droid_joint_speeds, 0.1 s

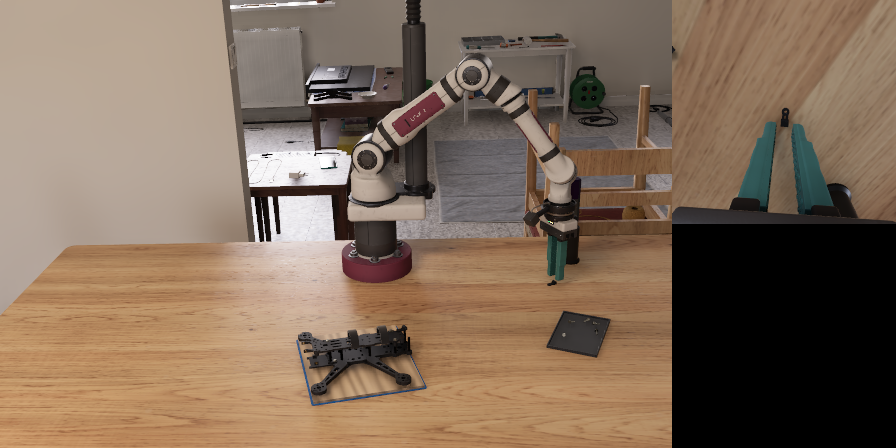R joints -77 45 99 -11 41 -53, 98 409 28, 0 0 -100, -88 -48 0, 16. Camera 1703 94 830, -92 -10 -38, -9 99 -6

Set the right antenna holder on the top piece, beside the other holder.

[-0.01, 0.13, -0.01, 0.03, -0.16, 0.03, 0.79]
